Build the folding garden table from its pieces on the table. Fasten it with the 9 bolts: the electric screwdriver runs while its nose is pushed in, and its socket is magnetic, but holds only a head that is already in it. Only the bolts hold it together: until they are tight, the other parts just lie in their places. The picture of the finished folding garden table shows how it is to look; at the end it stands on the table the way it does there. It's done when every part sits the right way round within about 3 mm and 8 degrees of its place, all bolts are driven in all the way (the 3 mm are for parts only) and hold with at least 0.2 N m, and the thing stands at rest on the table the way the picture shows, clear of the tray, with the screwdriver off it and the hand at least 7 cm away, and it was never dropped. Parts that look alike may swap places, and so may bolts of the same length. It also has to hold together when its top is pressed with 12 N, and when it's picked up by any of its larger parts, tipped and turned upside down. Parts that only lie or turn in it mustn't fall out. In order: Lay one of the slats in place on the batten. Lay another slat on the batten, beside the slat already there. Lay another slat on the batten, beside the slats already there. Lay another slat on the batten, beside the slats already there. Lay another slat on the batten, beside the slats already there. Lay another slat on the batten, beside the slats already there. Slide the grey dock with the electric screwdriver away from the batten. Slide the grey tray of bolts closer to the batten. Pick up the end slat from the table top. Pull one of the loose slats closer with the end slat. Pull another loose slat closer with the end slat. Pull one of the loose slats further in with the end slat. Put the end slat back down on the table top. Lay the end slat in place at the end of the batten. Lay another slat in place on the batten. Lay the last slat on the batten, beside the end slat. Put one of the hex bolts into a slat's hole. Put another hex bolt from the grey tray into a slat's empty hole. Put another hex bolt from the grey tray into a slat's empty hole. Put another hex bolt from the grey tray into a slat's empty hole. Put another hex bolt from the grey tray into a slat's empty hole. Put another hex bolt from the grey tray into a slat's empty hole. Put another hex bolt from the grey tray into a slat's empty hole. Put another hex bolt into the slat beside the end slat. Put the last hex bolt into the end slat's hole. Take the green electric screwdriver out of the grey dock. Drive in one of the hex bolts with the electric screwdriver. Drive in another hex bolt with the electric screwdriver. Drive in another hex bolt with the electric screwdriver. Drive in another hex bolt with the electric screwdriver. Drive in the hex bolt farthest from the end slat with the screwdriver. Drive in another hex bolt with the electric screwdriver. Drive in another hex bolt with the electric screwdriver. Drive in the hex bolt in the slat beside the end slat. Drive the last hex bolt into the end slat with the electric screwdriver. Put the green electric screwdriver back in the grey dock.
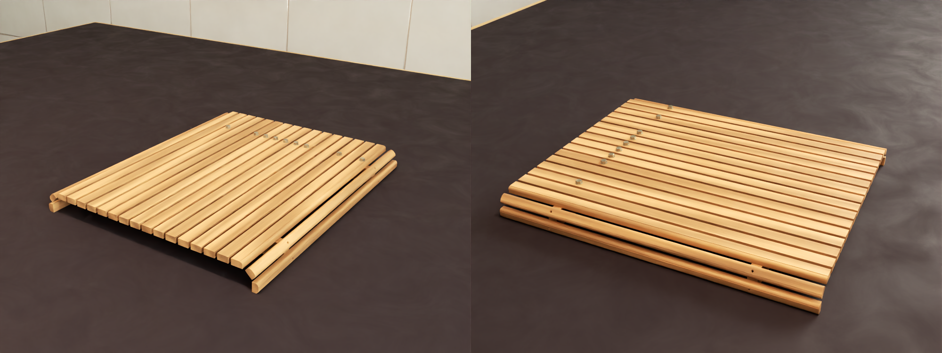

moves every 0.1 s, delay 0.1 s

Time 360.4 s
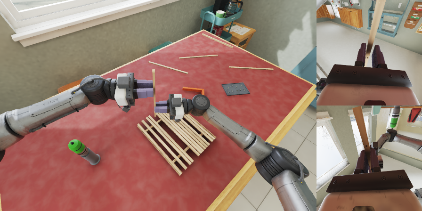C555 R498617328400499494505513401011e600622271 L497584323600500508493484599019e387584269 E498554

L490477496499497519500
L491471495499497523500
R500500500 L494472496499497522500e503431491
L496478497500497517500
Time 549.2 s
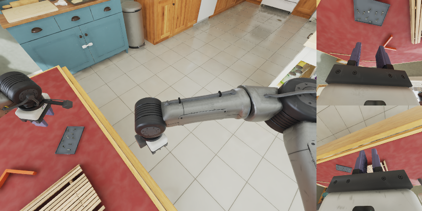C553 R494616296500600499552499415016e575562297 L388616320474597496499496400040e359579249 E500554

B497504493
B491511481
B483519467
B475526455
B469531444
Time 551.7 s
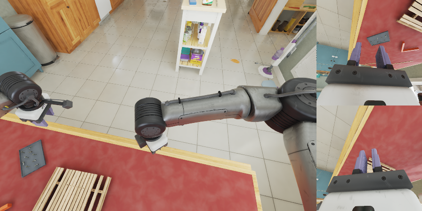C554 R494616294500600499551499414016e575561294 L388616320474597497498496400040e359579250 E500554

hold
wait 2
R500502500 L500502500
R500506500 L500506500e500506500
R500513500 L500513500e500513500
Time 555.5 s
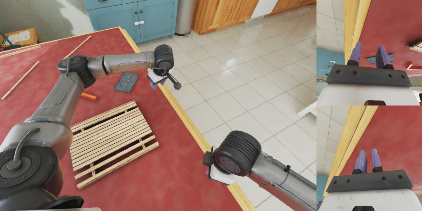C554 R546623275499600499465499406016e597570212 L499624373481597518421496439040e426586351 E556554

E610500
E578500
E545500
hold
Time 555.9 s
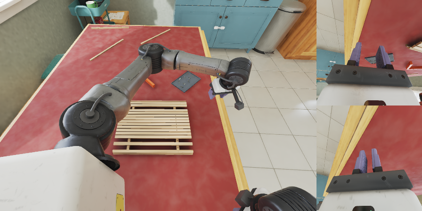C554 R560623246499600500424499435016e574569166 L567623354492597525401496485040e493585371 E582554

hold
hold
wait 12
L500500501500500500496
L497499505
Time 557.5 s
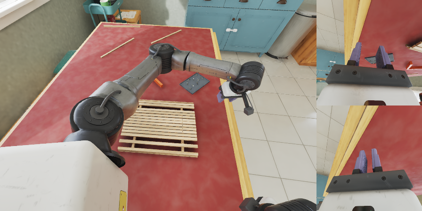C554 R564621241499600500419499442016e571568159 L580622348494597525400496493040e507584371 E585554

L492497511501502499500
L486495520502503498506
L480493528503504498500
L473491537504505498500
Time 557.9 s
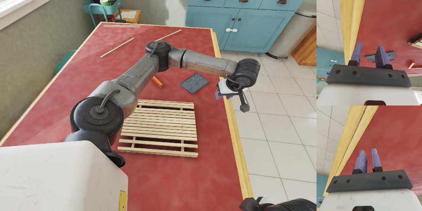C554 R564621241499600500419499442016e571568160 L577621353497596527400498495036e503583373 E585554

L469491543505506497500
L465492546505506497500
L464494545505506497500
L464496542505506497500
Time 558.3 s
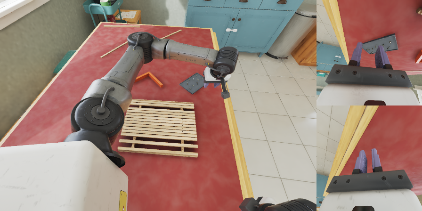C554 R564621241499600500419499442016e571568159 L565617370503594533400502503036e484576379 E585554

L465498540505505497500
L463499540505505498500
L461499541505506498500
L459499539505506497500e452476492
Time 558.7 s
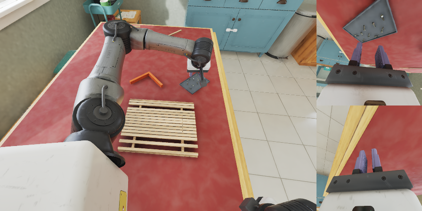C554 R564621241499600500419499442016e571568159 L550616387509591539401505512036e463566380 E585554

L458499537505506497500
L457499536506506497500
L456499535506506498500
L457500532506505498500e463483485
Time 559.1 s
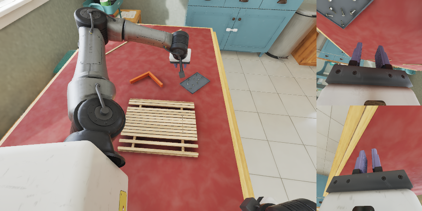C554 R564621241499600500419499442016e571567159 L532615403517588545403508521036e444555376 E585554

L457500529505505498500
L456500527505505497500
L453500527506505498500
L451498527506505498500
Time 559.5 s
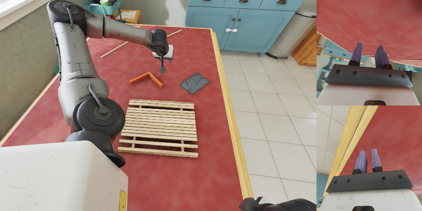C554 R564622241499600500419499442016e571568159 L514616416523583550405509529036e429549369 E585554

L451498526506505498500
L452498523506505498500
L453499521506505498500
L451499519506505498500
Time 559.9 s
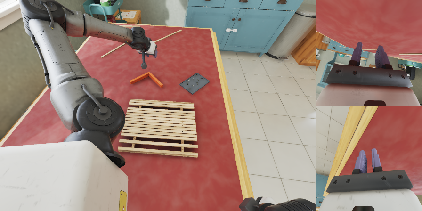C554 R564622241499600500419499442016e571568159 L494615427530578555408509537036e417544361 E585554

L451500517506504498500
L458500514505503499500
L468500510504503499500
L474500508504503499500
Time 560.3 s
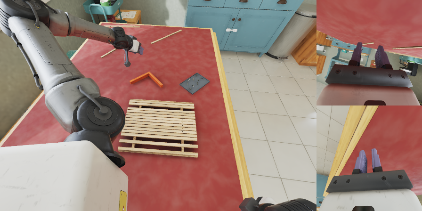C554 R564622241499600500419499442016e571568159 L474615434535572560410508543036e411540355 E585554

L475500508503502499500e499493495
L472499508504502500500
L469498508504503500500e465535482
L467500506504503499500
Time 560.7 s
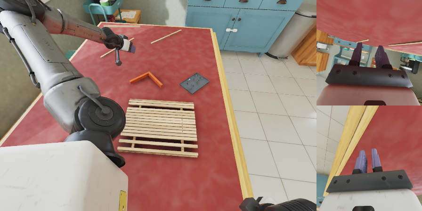C554 R564621241499600500419499442016e571568159 L463615438539568562412507547036e408538351 E585554

L464500506504503499500e468546478
L458500507505504499500
L455500507506504499500e477549476
Re500499500 L459503505506504499500e488522485
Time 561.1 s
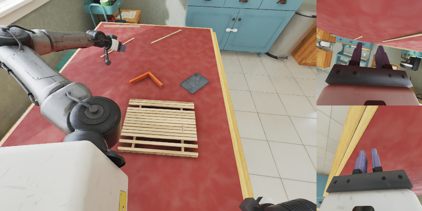C554 R564622241499600500419499442016e571568159 L448614441543564564415505552036e394559342 E585554

L465504504505503500500e497495495
L466503505505502500500e500485499
L464508504505502499500e501490500
L461509502505503499500e500497500
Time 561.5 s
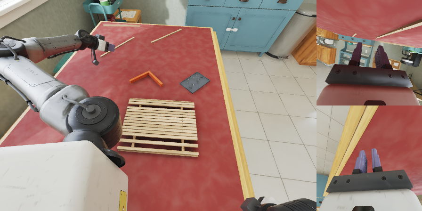C554 R560622239499600500419499441016e568568158 L426617440546558567417503555036e386563335 E585554

L461510501505503499500e499505500
L462510502505503499500e498512500
Re500503500 L468511502505502500500
L476508501504502500500e499514500
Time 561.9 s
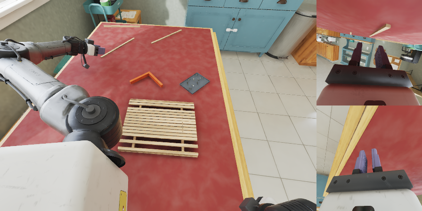C554 R564622241499600500419499442016e571567160 L416620444550552569419500559036e390564338 E585554

L486506500
L493500501
hold
hold
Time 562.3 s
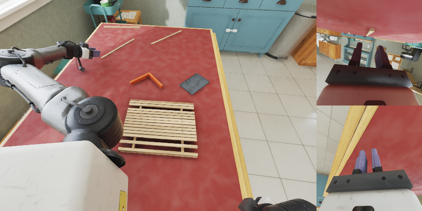C554 R564623241499600500419499442016e571569160 L408624445552550569421498561036e390570338 E585554

hold
hold
hold
hold
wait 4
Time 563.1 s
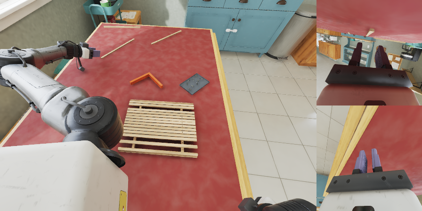C554 R564623241499600500419499442016e571569160 L408624444552550570420498561036e390570338 E585554

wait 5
L500500500500500500489
L502502502
L505504506
L509507511
L511509514
L511512514
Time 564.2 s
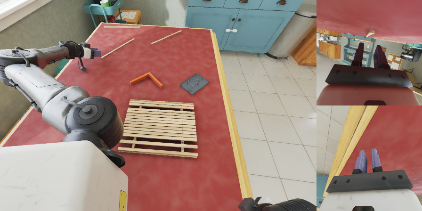C554 R564623241499600500419499442016e571569160 L410625447552550569421498561024e392571340 E585554

L509513511
L505512507
L502510503
L500507501
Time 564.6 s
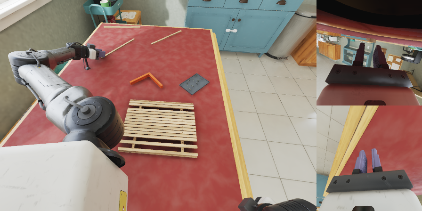C554 R564623241499600500419499442016e571569160 L414630451552550569421498561025e396576345 E585554

L500504500
L500502500
hold
hold
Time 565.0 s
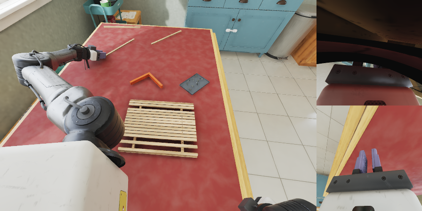C554 R564623241499600500419499442016e571569160 L414632452552550570420498561025e396578345 E585554

L500500500500500500475
hold
hold
hold
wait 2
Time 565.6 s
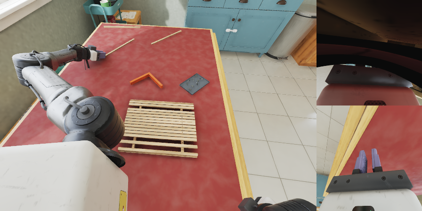C554 R564623241499600500419499442016e571569160 L414633452552550570420498561011e396578345 E585554

hold
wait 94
L500499500
L500495500
L500490500
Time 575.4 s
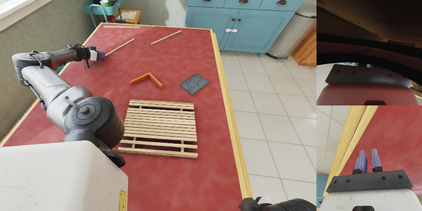C554 R564623241499600500419499442016e571569160 L414632452552550570420498561010e396577345 E585554

L502481501500499500500
L505474502500498500500
L511470506499496500500
L519471510499494500500
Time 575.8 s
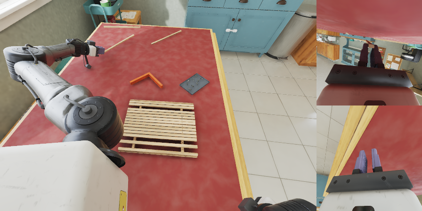C554 R564623241499600500419499442016e571569160 L416624452550550571419498559010e395571345 E585554

L528474515498491500500
L534478517498488501500
L538482519498487501500
L539487520498487501500
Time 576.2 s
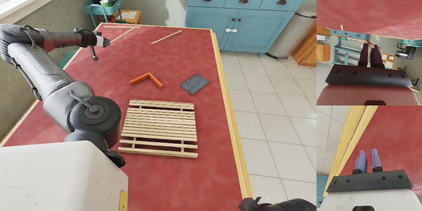C554 R564623241499600500419499442016e571569160 L428613458539553575411499546010e399558349 E585554

L540491521498486501500
L542494521499485501500
L543496521499485500500
L542497521499486500500
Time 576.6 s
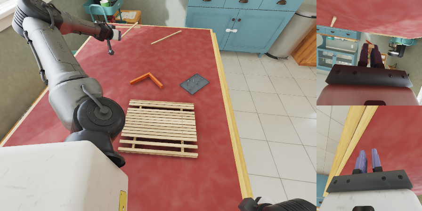C554 R564623241499600500419499442016e571569160 L445610467522555580404498527010e415544360 E585554

L540498520500486501500
L539500519500486501500e559491522
L538504518500487500500
L537508518500487500500e551510517
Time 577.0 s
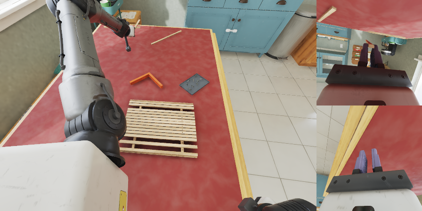C554 R564623241499600500419499442016e571569160 L462609475505556583400498507010e440537370 E585554

L537514518501487501500
L536518517501487501500e536530514
L532520516501488500500
L527518516501490500500
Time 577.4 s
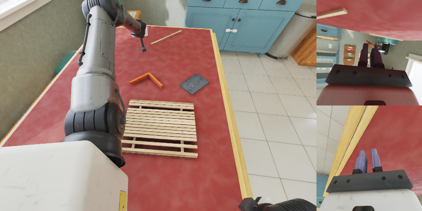C554 R564623241499600500419499442016e571568160 L477616483489556582401498488010e460545377 E585554

L518515516502493500500
L510512516502496500500
L504509515
L500507512
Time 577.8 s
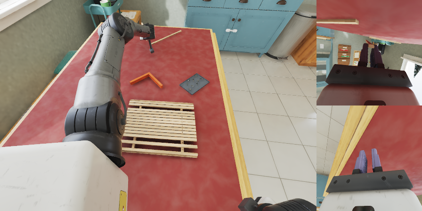C554 R564623241499600500419499442016e571568160 L484622489481555582402498479010e465562380 E585554

L498504509500500500500
L499502506
hold
L500500501
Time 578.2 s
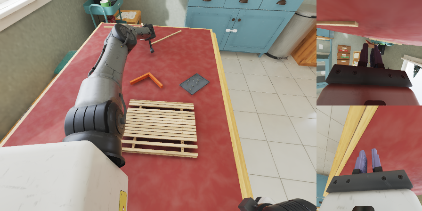C554 R564623241499600500419499442016e571568160 L483624492481555581402498479010e467572380 E585554

hold
hold
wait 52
L501503500500499500500
L503506500500498500500
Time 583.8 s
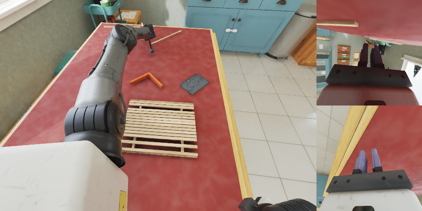C554 R564623241499600500419499442016e571568160 L483624492481555582402498479010e467572380 E585554

L504509500501498500500
L505511500501498500500
L502510499
L499507499500499500500
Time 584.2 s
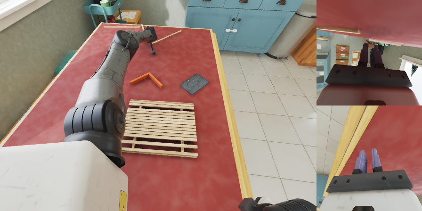C554 R564623241499600500419499442016e571568160 L485628492479554581403498476010e469578380 E585554

L495503498500499500500
L493501496500498500500
L492500493500496500500
L493500490499494500500
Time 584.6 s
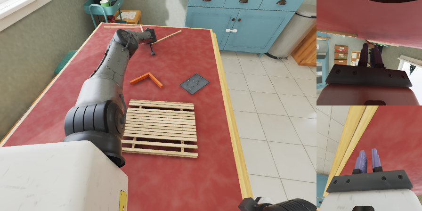C554 R564623241499600500419499442016e571568160 L483629491477554581403498474010e468577380 E585554

L495500486500492500500
L497500483500490500500
L499500481500489500500
L502500480499489500500
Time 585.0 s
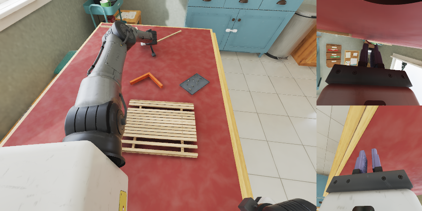C554 R564623241499600500419499442016e571569160 L481629485468554577407498462010e466570380 E585554

L501500478499490500500
L498500476500491500500
L494500474500493500500
L490501473500495500500
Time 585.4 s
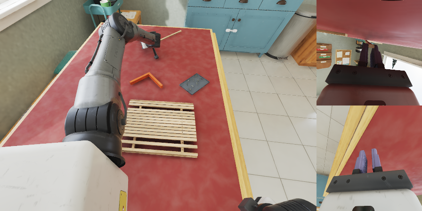C554 R564623241499600500419499442016e571569160 L481629475457554572413498450010e465563380 E585554

L486500474
L484500476
L482500477499501500500
L480500477499502500500
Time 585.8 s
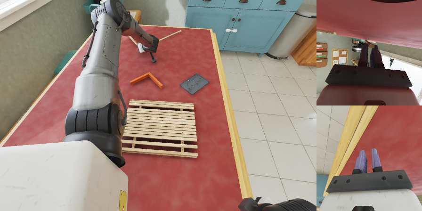C554 R564623241499600500419499442016e571569160 L475629465455554571415498448010e464551379 E585554

L478500477499502500500
L478500478499503500500
L477500479500504500500
L475500480500505500500
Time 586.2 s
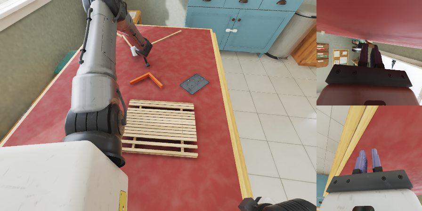C554 R564623241499600500419499442016e571568160 L466629455458555573413498452010e463540376 E585554

L474501481500505500500
L474500481500505501500
L474500481500505501500
L473500482500505500500
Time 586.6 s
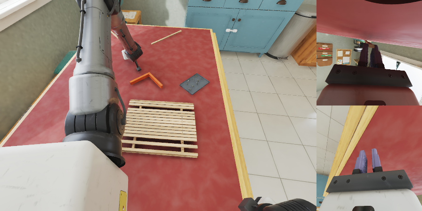C554 R564623241499600500419499442016e571568160 L455629447464554576409498458010e459534373 E585554

L472500484499506500500
L471500485499506500500
L472500486500506500500
L473500487500505500500
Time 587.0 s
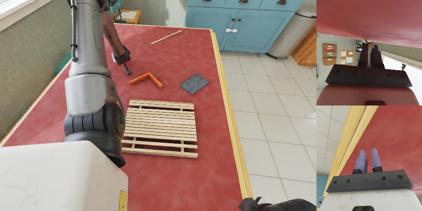C554 R564623241499600500419499442016e571569160 L443629440471555578406498466010e454529370 E585554

L473500487500505500500
L472500487500506500500
L472500488500506500500
L472500489500506500500
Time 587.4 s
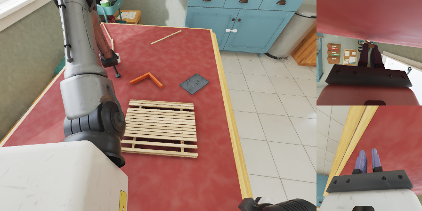C554 R564623241499600500419499442016e571569160 L430629434478555581403498476010e443528367 E585554

L473500491500506500500
L473500493500506500500
L473500493500506500500
L473499493500506500500
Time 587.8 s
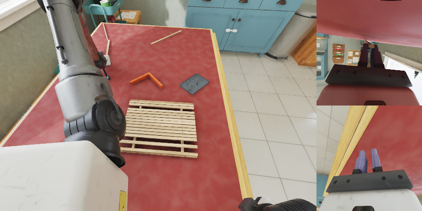C554 R564623241499600500419499442016e571568160 L420629431485555582401498483010e436528365 E585554

L473500493500506500500
L474500494500506500500e472504487
L478500495500505500500
L484499496500503500500
